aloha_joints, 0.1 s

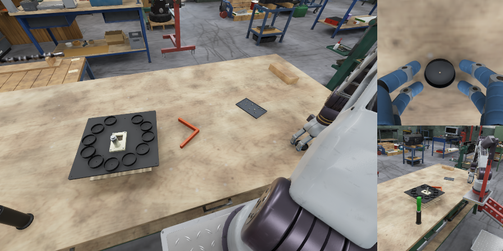R joints 59 45 110 0 25 -149, 556 -447 21, 0 0 -100, 1 100 0, 57, tips 19 -36 146, 18 37 147, -18 36 146, -18 -36 146. Torso joints 405. Base. Head -16 48. Camera 290 168 614, 64 -18 -74, -27 -96 0
[1.024, 0.784, 1.920, 0.004, 0.436, -2.595, 0.45, 0.019, -0.036, 0.146, 0.018, 0.037, 0.147, -0.018, 0.036, 0.146, -0.018, -0.036, 0.146, 0.405, 0.000, 0.000, 0.000, -0.277, 0.838]

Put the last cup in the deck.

[1.025, 0.792, 1.919, 0.005, 0.429, -2.597, 0.46, 0.019, -0.037, 0.146, 0.018, 0.037, 0.147, -0.018, 0.036, 0.146, -0.018, -0.036, 0.146, 0.405, 0.000, 0.000, 0.000, -0.276, 0.838]
